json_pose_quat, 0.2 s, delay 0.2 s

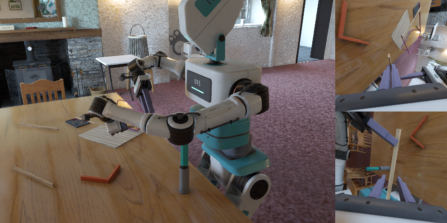R 306 -154 1009, 0 71 -70, 0 -70 -71, 42. L 441 -113 981, -47 -62 -62, 0 -71 71, 5. Base. Camera 725 1025 1477, -37 -86 -35, -92 40 -2
{"right": {"position": [0.306, -0.154, 1.009], "rotation": [0.384, -0.923, -0.001, -0.001], "gripper": 0.042}, "left": {"position": [0.441, -0.113, 0.981], "rotation": [0.371, 0.896, -0.091, -0.225], "gripper": 0.005}, "base": [0.000, 0.000, 0.000]}

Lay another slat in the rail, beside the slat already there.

{"right": {"position": [0.305, -0.141, 0.996], "gripper": 0.036}, "left": {"position": [0.441, -0.112, 0.981], "rotation": [0.371, 0.897, -0.090, -0.225], "gripper": 0.000}}
